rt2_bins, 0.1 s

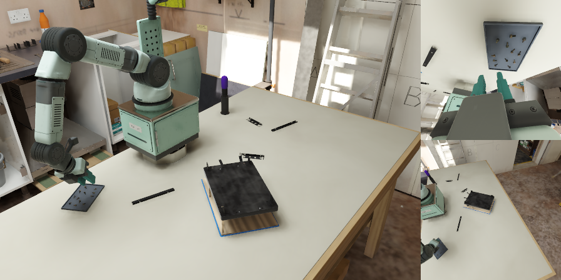R 25 -383 79, -16 53 -83, -77 -59 -22, 28. Camera 1074 -875 838, -59 64 -50, 75 66 -3

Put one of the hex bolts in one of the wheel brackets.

0 128 128 125 139 132 99 180
